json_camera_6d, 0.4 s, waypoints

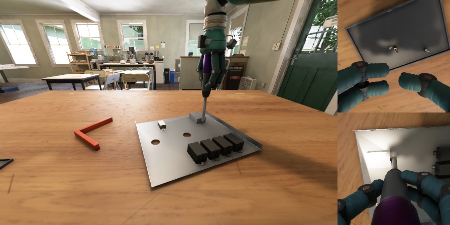R 128 -98 401, -1 92 39, 35 37 -86, 19, tips 0 -19 145, 12 17 145, -12 19 147. L -446 76 262, 0 91 41, -93 -15 33, 10, tips 0 14 129, 12 -13 131, -12 -13 131. Base. Head 0 24. Camera 237, 0 -91 -41
{"right": {"position": [0.128, -0.098, 0.401], "rotation": [0.936, -0.132, 0.325, 0.351, 0.369, -0.861], "gripper": 0.019, "thumb": [0.000, -0.019, 0.145], "index": [0.012, 0.017, 0.145], "middle": [-0.012, 0.019, 0.147]}, "left": {"position": [-0.446, 0.076, 0.262], "rotation": [-0.361, 0.381, -0.851, -0.932, -0.146, 0.331], "gripper": 0.010, "thumb": [0.000, 0.014, 0.129], "index": [0.012, -0.013, 0.131], "middle": [-0.012, -0.013, 0.131]}, "base": [0.000, 0.000, 0.000], "head": [0.000, 0.420]}

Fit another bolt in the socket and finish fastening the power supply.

{"right": {"position": [0.128, -0.099, 0.400], "rotation": [0.936, -0.132, 0.325, 0.351, 0.369, -0.861], "gripper": 0.005, "thumb": [0.000, 0.011, 0.131], "index": [0.012, -0.007, 0.135], "middle": [-0.012, -0.009, 0.134]}, "left": {"position": [-0.447, 0.078, 0.259], "rotation": [-0.705, 0.290, -0.648, -0.709, -0.286, 0.644], "gripper": 0.010, "thumb": [0.000, 0.014, 0.129], "index": [0.012, -0.013, 0.131], "middle": [-0.012, -0.012, 0.131]}, "base": [0.000, 0.000, 0.000], "head": [0.000, 0.422]}
